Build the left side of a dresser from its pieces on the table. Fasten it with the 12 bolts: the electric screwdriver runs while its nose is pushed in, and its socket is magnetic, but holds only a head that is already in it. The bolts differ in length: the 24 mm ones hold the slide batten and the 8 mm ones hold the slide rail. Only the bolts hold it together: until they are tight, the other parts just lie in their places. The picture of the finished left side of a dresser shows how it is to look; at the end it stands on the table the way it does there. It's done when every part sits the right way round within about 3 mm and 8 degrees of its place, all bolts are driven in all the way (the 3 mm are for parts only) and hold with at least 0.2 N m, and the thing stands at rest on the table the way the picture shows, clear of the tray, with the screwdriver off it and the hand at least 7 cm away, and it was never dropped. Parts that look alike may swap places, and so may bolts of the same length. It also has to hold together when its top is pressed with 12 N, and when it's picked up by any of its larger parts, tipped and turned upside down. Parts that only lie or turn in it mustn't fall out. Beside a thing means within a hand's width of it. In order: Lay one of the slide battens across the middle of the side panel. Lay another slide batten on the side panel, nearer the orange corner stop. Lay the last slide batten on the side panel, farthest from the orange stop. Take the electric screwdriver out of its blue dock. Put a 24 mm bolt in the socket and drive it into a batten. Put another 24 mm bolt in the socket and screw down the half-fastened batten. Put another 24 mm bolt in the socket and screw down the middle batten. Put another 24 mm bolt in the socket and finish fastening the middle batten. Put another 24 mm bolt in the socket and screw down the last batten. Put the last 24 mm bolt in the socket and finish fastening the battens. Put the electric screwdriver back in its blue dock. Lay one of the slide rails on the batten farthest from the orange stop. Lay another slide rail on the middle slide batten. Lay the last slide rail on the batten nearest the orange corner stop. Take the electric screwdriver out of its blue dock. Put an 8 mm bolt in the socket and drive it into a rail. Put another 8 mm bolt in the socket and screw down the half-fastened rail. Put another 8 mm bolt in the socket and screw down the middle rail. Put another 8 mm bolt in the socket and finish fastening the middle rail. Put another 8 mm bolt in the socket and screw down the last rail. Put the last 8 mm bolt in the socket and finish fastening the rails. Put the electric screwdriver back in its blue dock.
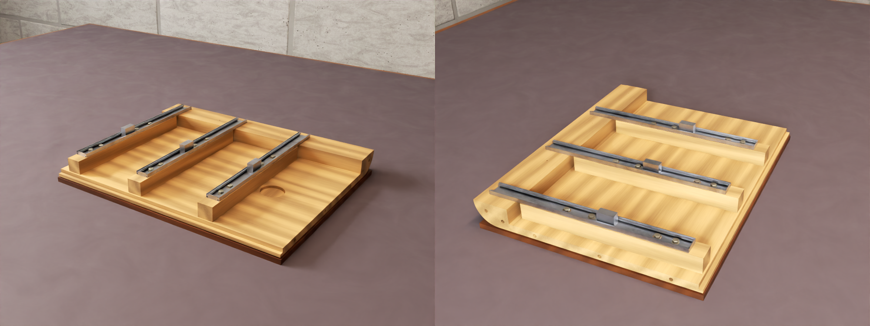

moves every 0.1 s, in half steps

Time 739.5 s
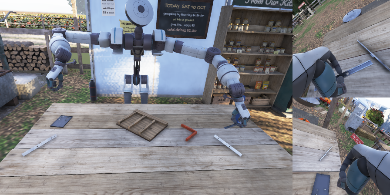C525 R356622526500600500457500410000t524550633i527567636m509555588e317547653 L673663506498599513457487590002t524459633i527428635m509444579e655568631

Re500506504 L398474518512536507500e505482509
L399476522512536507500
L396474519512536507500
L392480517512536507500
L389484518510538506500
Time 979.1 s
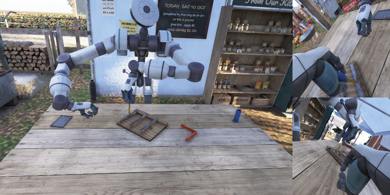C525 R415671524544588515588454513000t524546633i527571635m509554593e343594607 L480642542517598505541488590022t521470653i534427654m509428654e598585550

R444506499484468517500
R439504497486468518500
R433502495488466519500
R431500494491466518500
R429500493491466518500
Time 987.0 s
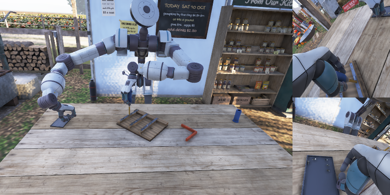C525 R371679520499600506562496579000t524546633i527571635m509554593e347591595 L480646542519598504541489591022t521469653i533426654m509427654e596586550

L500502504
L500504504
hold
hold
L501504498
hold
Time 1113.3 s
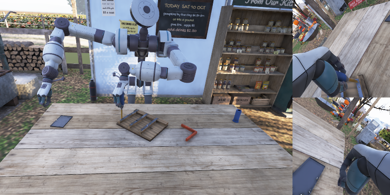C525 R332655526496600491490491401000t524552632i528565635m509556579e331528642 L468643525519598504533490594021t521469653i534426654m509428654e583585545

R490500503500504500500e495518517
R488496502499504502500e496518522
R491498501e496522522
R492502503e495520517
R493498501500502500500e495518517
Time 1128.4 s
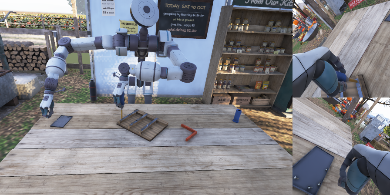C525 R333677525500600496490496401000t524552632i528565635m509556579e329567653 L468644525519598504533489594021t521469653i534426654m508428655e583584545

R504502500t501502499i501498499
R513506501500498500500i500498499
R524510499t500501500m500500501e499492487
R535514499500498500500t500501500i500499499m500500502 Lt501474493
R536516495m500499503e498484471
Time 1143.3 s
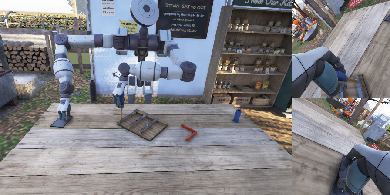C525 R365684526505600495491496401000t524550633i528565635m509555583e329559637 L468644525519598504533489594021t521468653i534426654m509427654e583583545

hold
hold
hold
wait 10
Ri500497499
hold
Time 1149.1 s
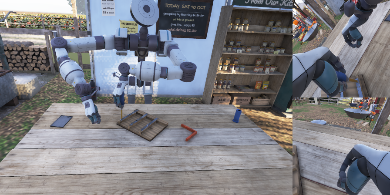C525 R433666500541590510508508401000t524550633i528565636m509555583e341561594 L468644525519598504533489594021t521468653i534426654m509428654e582584545

R598484502510498465500
R592488507510498463500
R580484504508500462500e518516471
R561482503508502464500e509532493
R541484505507504466500
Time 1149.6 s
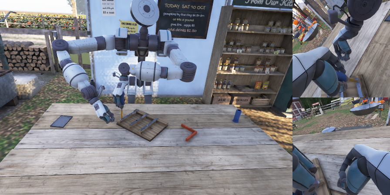C525 R458661500566573518512513402000t524550633i528565636m509555583e346565586 L468644525519598504533489594021t521468653i534426654m509427654e582583545

R527484507506506468500 L499494502
R513488510505506472500 L499490504
R505486509504506474500 L499478502
R499486508503506475500 L500472500
R494490509503508477500 L498470499500504500500
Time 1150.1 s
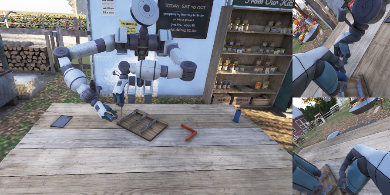C525 R464656502584552518511516402000t524550633i528565636m509555583e344579595 L468640525519598504533490594021t521468653i534426654m509428654e583582545

R487490510503508477500 L493468497500508500500
R483490510503508477500 L489466496500508500500
R478492513503508477500 L487466495501510498500
R471494512502510479500 L482470491500514500500
R464494514502510479500 L478474489502518501500
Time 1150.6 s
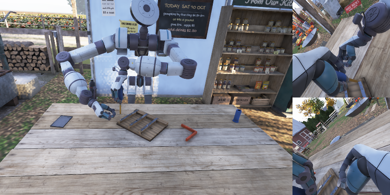C525 R460653505593535513507517402000t524550633i528565636m509555583e342591608 L465632523520598502541490591021t521468653i534426654m509428654e582577544

R462494515502512479500 L475476488502520501500e492478493
R460496514501512481500 L475474488500520500500
R455498515500510483500 L478476489500518500500
R454498514500510483500 L480476490500516500500
R455500515500510483500 L481476488500516500500
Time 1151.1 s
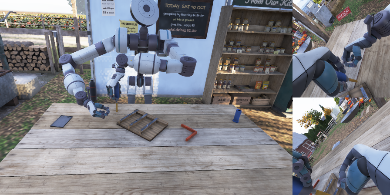C525 R449651507598520504500517401000t524550633i528565635m509555583e340599622 L459627520520598500556489582021t521468653i534426654m509428655e579573542

R455500515500510483500 L481474488499518502500
R450498517500512483500 L478472489499522502500
R445496519500514483500 L474468490499526502500
R458490520500512483500e515546571 L467462487500530500500e486472492
R489480513501508487500e516538547 L462458483500534500500
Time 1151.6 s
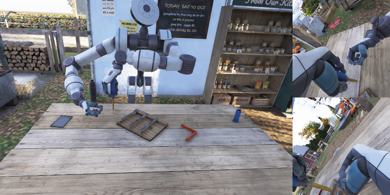C525 R437650510600508494493518402000t524550633i528565635m509555583e342608640 L454621517519598496570490571021t521468653i534426654m509428654e577568541

R517474505501504492500 L457454479500536500500
R526476500e509514506 L459456479502536501500
R520486499t501504498 L461458480501536503500
R509494499 L462458483499536502500
L465464486499532502500
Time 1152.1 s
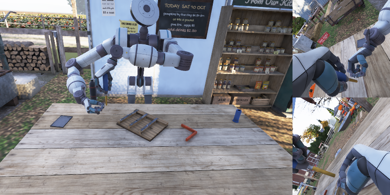C525 R440645511600503491491519402000t524550633i528565635m509555583e344612642 L443610512517598490589489545021t521468653i534426654m509428654e571562539

L470474488500526500500
L479492494500518500500
L491508496
R502500501 L498514499
L502508501
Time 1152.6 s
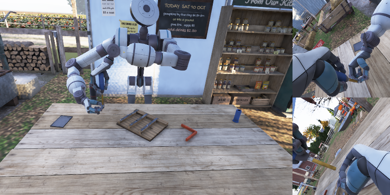C525 R440645511600503491491519402000t524550633i528565635m509555583e344612642 L438608510515598487595489530021t521468653i534426654m509428655e567562539

hold
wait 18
Rt501505497
hold
L499498502
L500498504
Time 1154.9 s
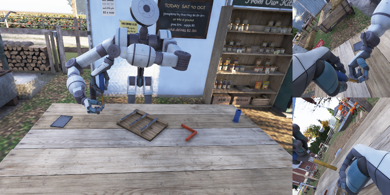C525 R440645511600503491491519402000t524550633i528565635m509555583e344612642 L438608510515598487595489530021t521468653i534426654m509428654e567563539

L501500507
L502504505
L502506505
L501506503e502498501
L499504502
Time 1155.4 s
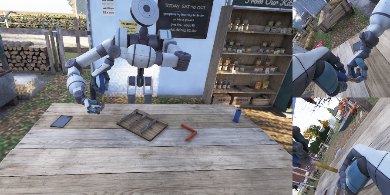C525 R440645511600503491491519402000t524550633i528565635m509555583e344612642 L438610511515598487595489530021t521468653i534426654m509428655e568563539

L500504500
L501506503
L502504501
R500498500
L500500500
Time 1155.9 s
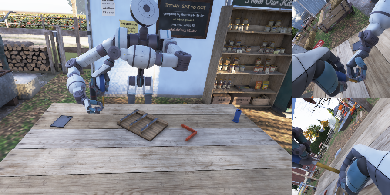C525 R440645511600503491491519402000t524550633i528565635m509555583e344612642 L438611511515598487595489530021t521468653i534426654m509428654e568564539

L500502500
hold
hold
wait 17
L502498501
L500496500
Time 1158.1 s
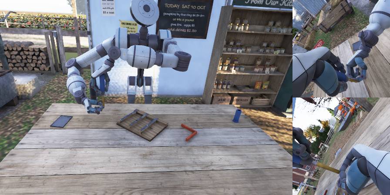C525 R440645511600503491491519402000t524550633i528565635m509555583e344612642 L438611511515598487595489530021t521468653i534426654m509428654e568564539

L500494500
L500492500
L502492501
hold
hold
L502500501
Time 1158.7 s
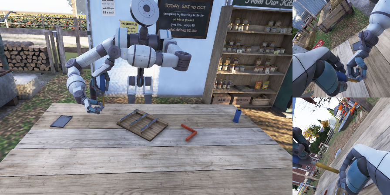C525 R440645511600503491491519402000t524550633i528565635m509555583e344612642 L439610511515598487595489530021t521468653i534426654m509428654e568563539

L502502501
L499502502
L499502502
hold
L500500500
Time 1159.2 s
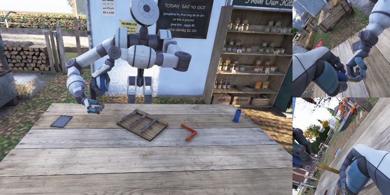C525 R440645511600503491491519402000t524550633i528565635m509555583e344612642 L439611511515598487595489530021t521468653i534426654m509428654e568564539

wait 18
L500500500
L500502500
L499504502
L499504504
L497506503i497513495
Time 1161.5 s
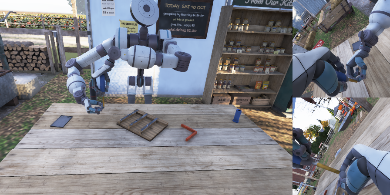C525 R440645511600503491491519402000t523550633i528565635m509555583e344612642 L439612511515598487595489530021t521469653i534426654m509428654e568564539

L497508503
Rt502504498i501497498 L497510501
Rt502503498 L497510501
hold
hold
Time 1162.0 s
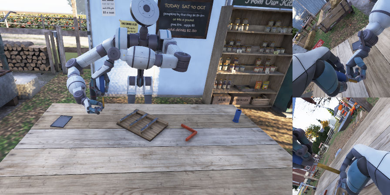C525 R440645511600502491491519402000t522551633i528565635m509555583e344612642 L438613511515598487595489530021t521469653i533426654m509428654e567565539

Lm500510496
Rt502503499
hold
hold
hold
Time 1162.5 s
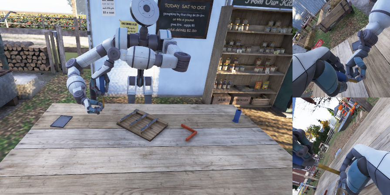C525 R440645511600502491491519402000t522550633i528566635m509555583e344612642 L438613511516598487595489530021t521469653i533426654m509428654e567565539

R502498501 L500504500
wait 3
L500500500
L501496498
L503492497
L505490498
Rt503504498 L504488500
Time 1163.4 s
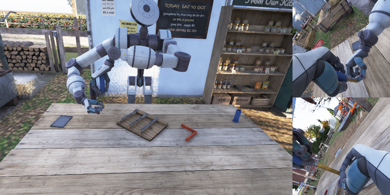C525 R440645511600502492491519402000t523550633i528565635m509555583e344612642 L439612511516598487595489530021t521469653i533426654m509428654e568565539

L502486501
Ri500497499 L500482500
L500480500e501484498
Rt500503498 L500476500
Rt500504498i500497499m500500499 L500474500i498513496
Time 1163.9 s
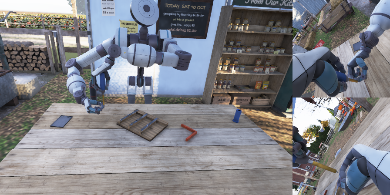C525 R440645511600503492491519402000t524550633i528564635m509555583e344612642 L439608511515598487595489530021t521469653i533426654m509428655e568562539

L500482500
L502492501
Ri500498499 Lm499511495
Rm500500501
Rm500500502
hold
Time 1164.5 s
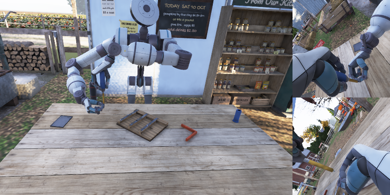C525 R440645511600503491491519402000t524550633i528564635m509555584e344612642 L439606511515598487595489530021t521469653i533426654m509428655e568561539

hold
hold
hold
hold
hold
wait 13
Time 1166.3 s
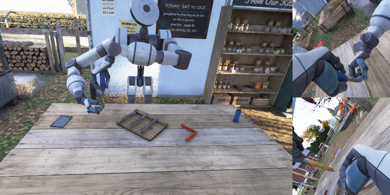C525 R440645511600503491491519402000t524550633i528564635m509555584e344612642 L439606511515598487595489530021t521469653i533426654m509428655e568561539

hold
hold
hold
hold
hold
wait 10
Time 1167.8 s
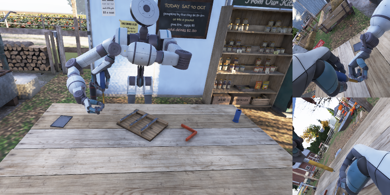C525 R440645511600503491491519402000t524550633i528564635m509555584e344612642 L439606511515598487595489530021t521469653i533426654m509428655e568561539

hold
hold
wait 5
R497500501
R484502502e504508512 L509498504500496500500
R468500505e506512522 L520498508500492500500
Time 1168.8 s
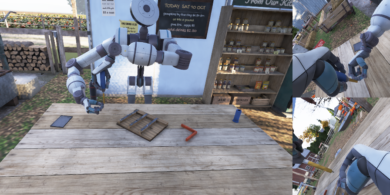C525 R438645512600503492491519402000t524550633i528564635m509555584e344612643 L440606511515598487594489532021t521469653i533426654m509428655e569561539

R455488506494494504500e503506525 L541508512500484500500
R447470509489488511500e498498521 L559522515500478500500
R447454509483482515500e497496514 L578536516500470500500
R453444509479478520500e500500506 L587544520500466500500
R456434508477474521500e503504499 L592542524501464498500i498513495
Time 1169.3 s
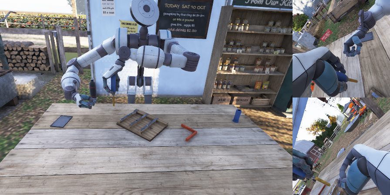C525 R427637514599512501501508400000t524550633i528564635m509555584e344612648 L455612515517598490586490550021t521469653i533426654m509428655e583564542

R455434510476474523500e497496490 L593542526501464498500t502474492
R453434509476474523500 L593542526501464498500
R454434508476474523500 L593544526501464498500e570524530
R457432505477472521500 L593546526501464498500
R459432505477472521500 L594544524501464498500e567522533
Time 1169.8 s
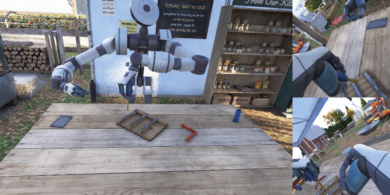C525 R414620517591536519525488404000t524550633i528564635m509555584e341606644 L482625523519598497563490577021t521469653i534426654m509428655e602571550

R458434509478472522500 L592546524503464499500
R454430512476474523500 L586540521501466498500
R454434512476474523500e481448473 L571542517501472496500e544520530
R456442513476472523500 L551544512501480496500
R456462513478472523500 L528542505501488498500
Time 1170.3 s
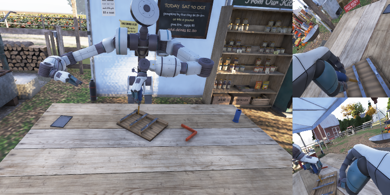C525 R402605520576558528549476416000t524550633i528564635m509555584e336595637 L500637528520598503542489590021t521469653i534426654m509428655e616578559

R456486513478472522500 L508538501
R454512512478474522500 L499528497
R456536513476474523500 L498520499
R457562515476472523500e501498487 L498510499
R458578518478472523500 Le499496497
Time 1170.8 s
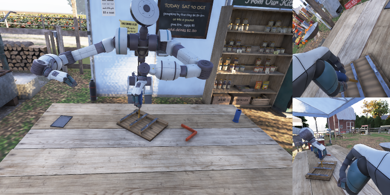C525 R389615524557577529571472436000t524550633i528564635m509555584e336592633 L500643528520598503541489590021t521469653i534426654m509428655e616582560

R461586517478474523500 L500498500
R464590516478474523500
R464592516478474523500
R461590517476474523500e503510503
R460592519476474523500
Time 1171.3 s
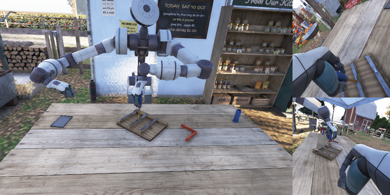C525 R378639527535591521588476459000t524550633i528564635m509555584e337596633 L500643528520598503541489590021t521469653i534426654m509428655e616581560

R458594520478474523500
R457592517477476525500
R457590515477476525500
R459590516478476523500e503508514
R461590517478476522500
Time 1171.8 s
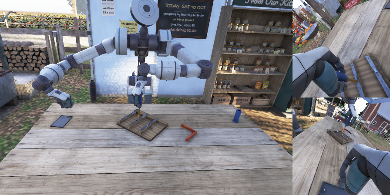C525 R367663531513599507598489483000t524550633i528564635m509555584e338600636 L500643528520598503541489590021t521469653i534426654m509428655e616581560

R471582514483482517500
R484572509489488513500
R492550503494494509500
R497534501
R500518500
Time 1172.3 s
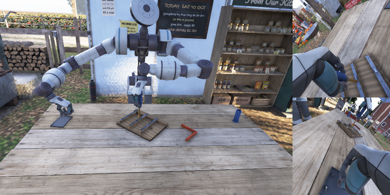C525 R363678532505600500600495492000t524550633i528564635m509555584e340605638 L500643528520598503541489590021t521469653i534426654m509428655e616581560

hold
hold
hold
hold
hold
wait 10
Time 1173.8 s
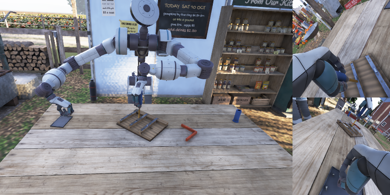C525 R363678532505600500600495492000t524550633i528564635m509555584e341605638 L500643528520598503541489590021t521469653i534426654m509428655e616581560

hold
hold
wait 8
Lt503474492
hold
hold
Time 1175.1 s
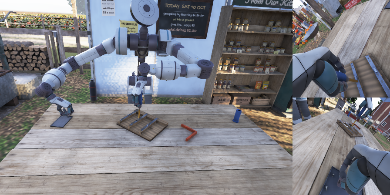C525 R363678532505600500600495492000t524550633i528564635m509555584e341605638 L500643528520598503541489590021t522469653i534426654m509428655e616581560

Lt502474492
hold
hold
Lt501474492
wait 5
L499500497499500497500
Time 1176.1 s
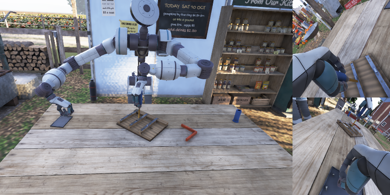C525 R363678532505600500600495492000t524550633i528564635m509555584e341605638 L500643528520598503541489590021t522469653i534426654m509428655e616581560

L499500497500500496500
L498502499
L500504500
L500504500
L500504500
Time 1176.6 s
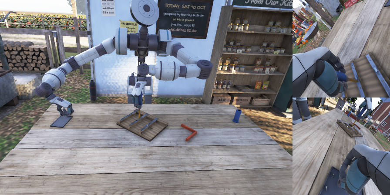C525 R363678532505600500600495492000t524550633i528564635m509555584e341605638 L500644527522598503541488590021t522469653i534426654m509428655e615582559

L499504502
L499504502
L500502500
L500502500
hold
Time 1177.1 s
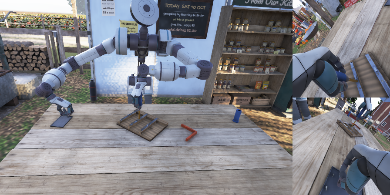C525 R363678532505600500600495492000t524550633i528564635m509555584e341605638 L500645527522598503541488590021t522469653i534426654m509428655e615582559

hold
hold
hold
Lt500474492
hold
hold
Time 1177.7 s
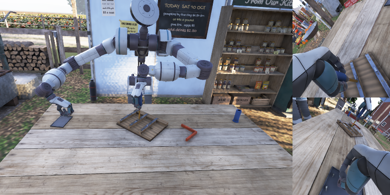C525 R363678532505600500600495492000t524550633i528564635m509555584e341605638 L500645527522598503541488590021t521468653i534426654m509428655e615582559

L499498497
L500500496
L500500500
L502500505
L500500504498500499500
